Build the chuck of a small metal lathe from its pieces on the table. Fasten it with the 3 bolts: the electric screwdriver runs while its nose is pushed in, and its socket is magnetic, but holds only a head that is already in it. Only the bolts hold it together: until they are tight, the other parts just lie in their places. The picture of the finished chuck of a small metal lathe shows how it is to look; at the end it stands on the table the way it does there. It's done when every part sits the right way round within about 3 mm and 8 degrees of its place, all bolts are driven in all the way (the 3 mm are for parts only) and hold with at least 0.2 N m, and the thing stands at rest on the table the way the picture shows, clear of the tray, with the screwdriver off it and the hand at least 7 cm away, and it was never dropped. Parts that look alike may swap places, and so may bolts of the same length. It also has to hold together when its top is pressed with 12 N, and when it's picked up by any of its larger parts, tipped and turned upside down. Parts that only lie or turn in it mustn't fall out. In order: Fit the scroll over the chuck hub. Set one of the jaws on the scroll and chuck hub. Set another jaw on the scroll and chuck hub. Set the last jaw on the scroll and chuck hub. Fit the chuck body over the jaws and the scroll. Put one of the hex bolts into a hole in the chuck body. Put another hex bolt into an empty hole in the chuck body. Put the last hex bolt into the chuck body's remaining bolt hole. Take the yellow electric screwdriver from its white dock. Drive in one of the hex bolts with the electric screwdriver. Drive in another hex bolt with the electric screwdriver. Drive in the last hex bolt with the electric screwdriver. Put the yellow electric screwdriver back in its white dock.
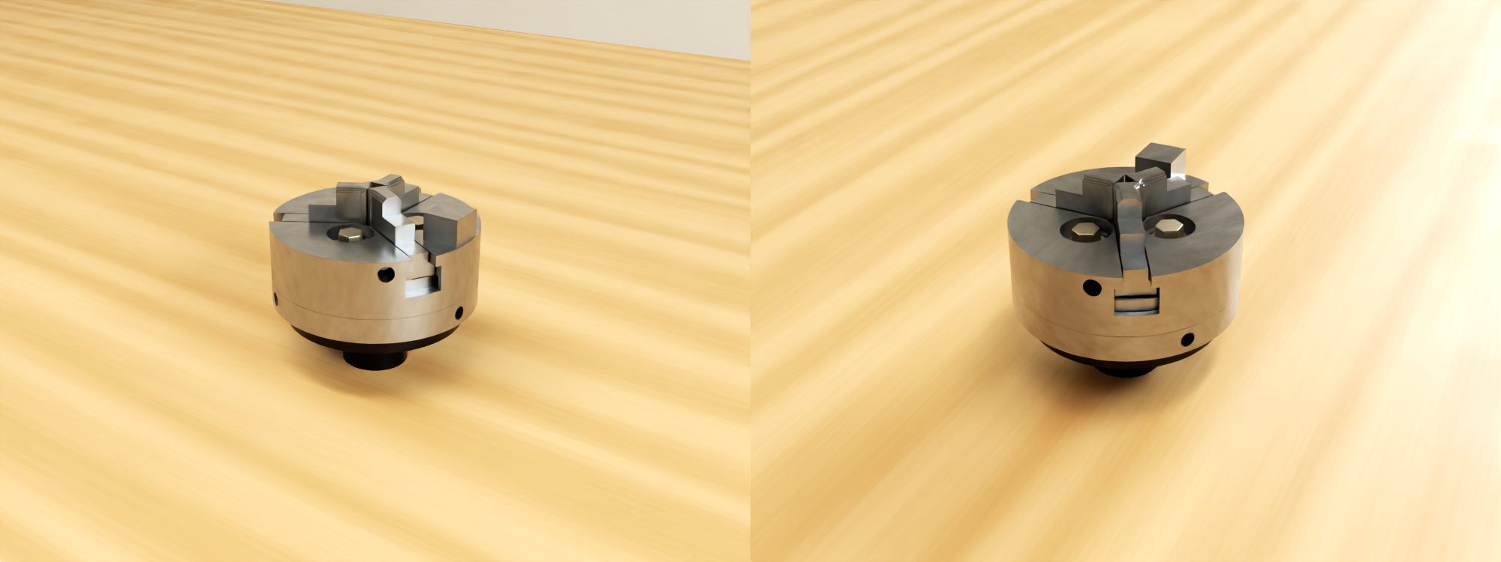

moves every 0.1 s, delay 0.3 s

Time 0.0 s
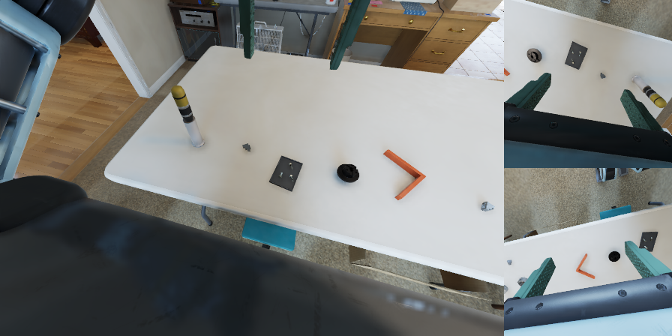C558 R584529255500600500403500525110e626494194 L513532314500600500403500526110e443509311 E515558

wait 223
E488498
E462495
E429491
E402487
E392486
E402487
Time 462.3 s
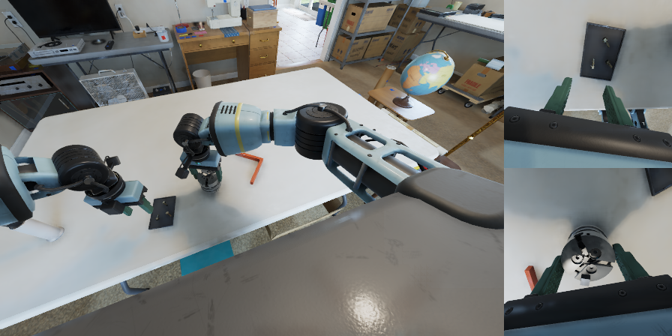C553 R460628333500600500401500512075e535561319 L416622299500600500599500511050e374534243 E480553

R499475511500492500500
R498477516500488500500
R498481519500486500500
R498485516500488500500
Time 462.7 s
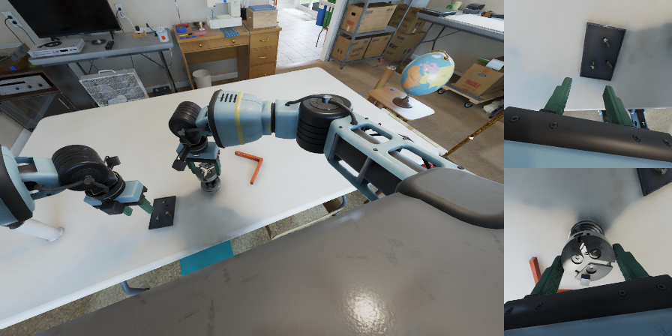C553 R460618336500600500400500506075e535555321 L416622299500600500599500511050e374534243 E480553

R499490511500492500500
R500495506500496500500
hold
R500499501
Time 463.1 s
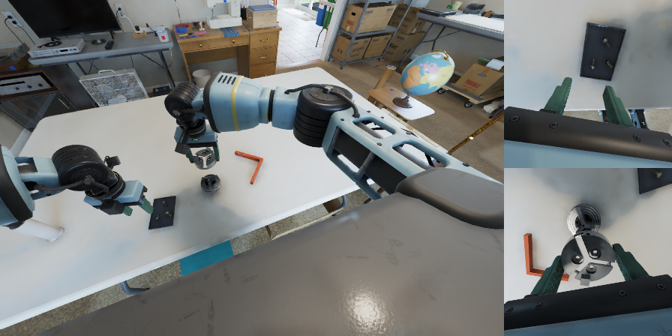C553 R459612343500600500401500488075e533552320 L416622299500600500599500511050e374534243 E480553

hold
hold
hold
hold
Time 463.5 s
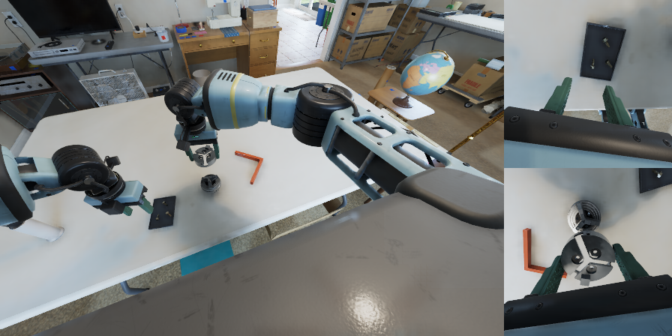C553 R459612343500600500401500487075e533552320 L416622299500600500599500511050e374534243 E480553

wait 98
R500499499
R500501497
R501504495
R501511489500501500500
R502516484
R502520482500501500500
R501520484
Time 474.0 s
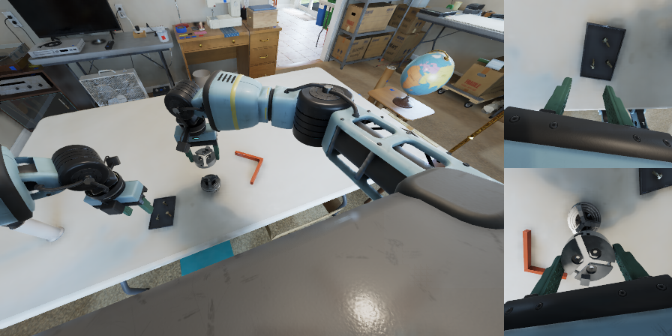C553 R460613342500600500401500488075e534553320 L416622299500600500599500511050e374534243 E480553

R501519489500501500500
R500518493
R500514498
R500511500
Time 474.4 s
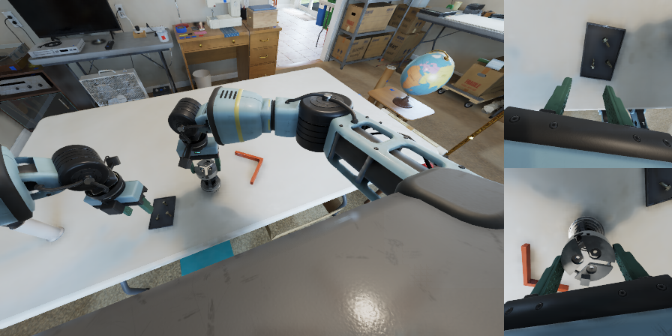C553 R460622335500600500401500489075e535558320 L416622299500600500599500511050e374534243 E480553

R500507500
R500504500
R500501500
hold
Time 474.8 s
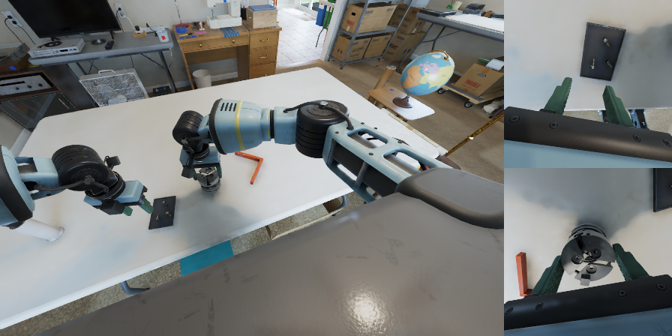C553 R460628334500600500401500489075e535561319 L416622299500600500599500511050e374534243 E480553

hold
hold
hold
hold
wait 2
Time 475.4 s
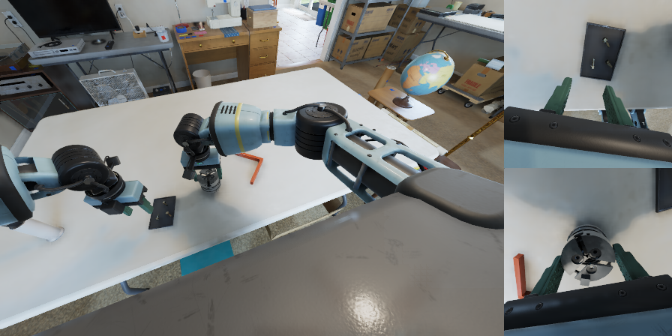C553 R460629334500600500401500489075e535561319 L416622299500600500599500511050e374534243 E480553

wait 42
R500500499
R501501499500501500500
R501502500
R501503500
R500504499
R500505499
R500504500
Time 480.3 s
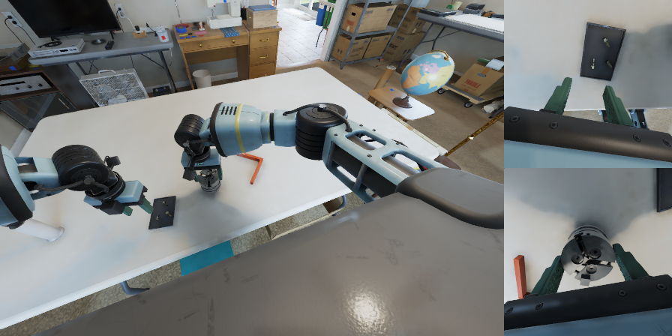C553 R461630333500600500400500490075e535561319 L416622299500600500599500511050e374534243 E480553

R500504500
R500504500
R500504500
R500503501
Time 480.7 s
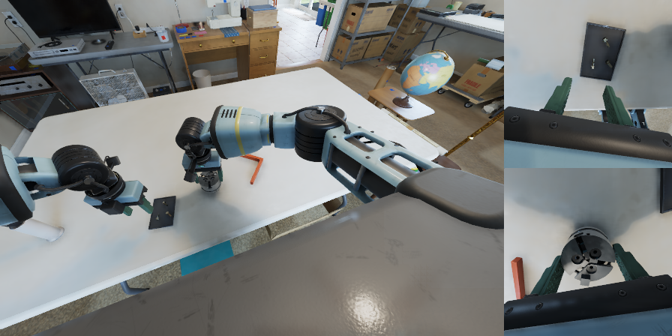C553 R461632333500600500400500490075e535563319 L416622299500600500599500511050e374534243 E480553

R500504500
R500504500
R500503500
R500502500
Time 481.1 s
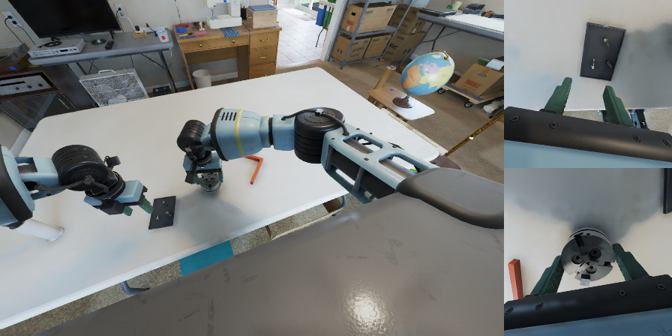C553 R461634333500600500400500490075e535564319 L416622299500600500599500511050e374534243 E480553

R500502499
R500502499
hold
hold
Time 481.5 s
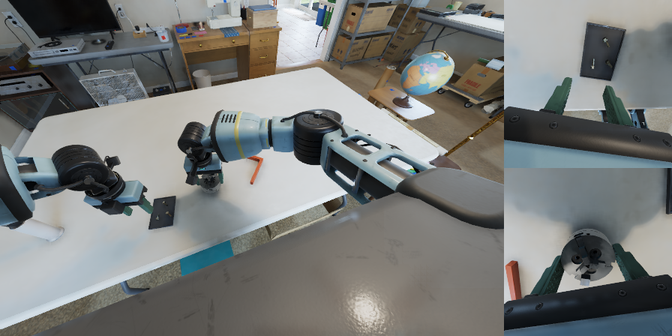C553 R461636333500600500400500490075e534564318 L416622299500600500599500511050e374534243 E480553

R500499500
hold
hold
hold
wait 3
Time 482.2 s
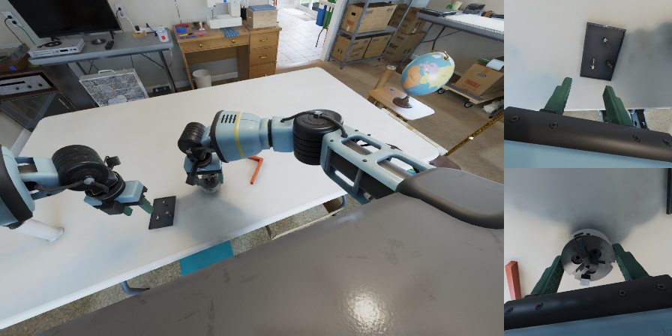C553 R461636333500600500400500490075e534564318 L416622299500600500599500511050e374534243 E480553

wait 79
R500499500500499500500
hold
R500499500500498500500
hold
hold
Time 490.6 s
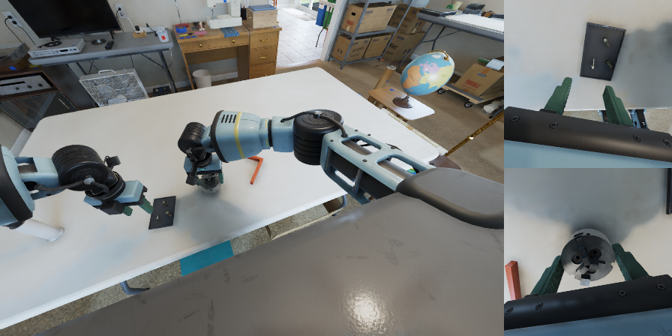C553 R461636333500600500401500489075e534564318 L416622299500600500599500511050e374534243 E480553

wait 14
R499499500500499500521
R499497500
R500493500500500500522
R501485500
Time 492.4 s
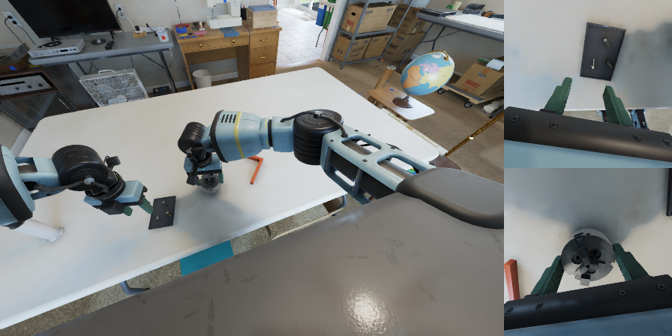C553 R461636333500600500401500488075e534564318 L416622299500600500599500511050e374534243 E480553

R500478500
R500477501
R500481500
R500486500
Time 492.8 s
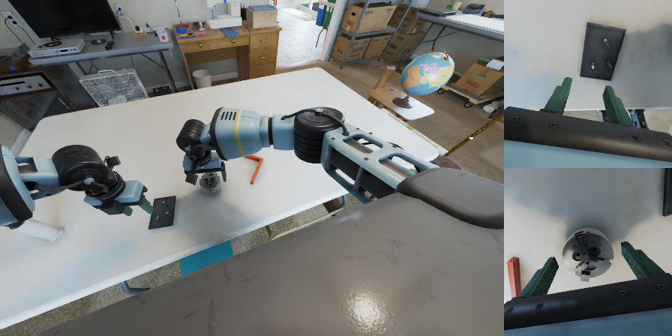C553 R460631333500600500401500487100e535561319 L416622299500600500599500511050e374534243 E480553

R500492500
R500496500
hold
R500500500
